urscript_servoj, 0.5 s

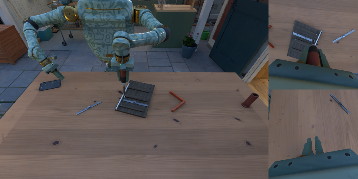R joints 19 81 -36 115 -96 58 -100, 380 -321 90, 14 52 -84, 96 13 24, 13. L joints 92 27 -78 81 125 -121 -93, 556 143 230, 0 -1 -100, -13 -99 1, 32. Torso joints 310. Base. Camera 1119 200 690, -72 0 -69, -1 100 1
servoj([0.3261, 1.4118, -0.6329, 2.0002, -1.6778, 1.0138, -1.7525]) # right
rq_move(226) # right
servoj([1.6060, 0.4684, -1.3694, 1.4186, 2.1736, -2.1033, -1.6249]) # left
rq_move(182) # left
set_torso([0.310])
set_base([0.000, 0.000, 0.0000])

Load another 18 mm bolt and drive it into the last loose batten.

servoj([0.3877, 1.4872, -0.7283, 1.9798, -2.1573, 1.3046, -1.9110]) # right
servoj([1.4977, 0.5217, -1.2514, 1.1775, 2.0231, -2.0816, -2.0769]) # left
rq_move(205) # left
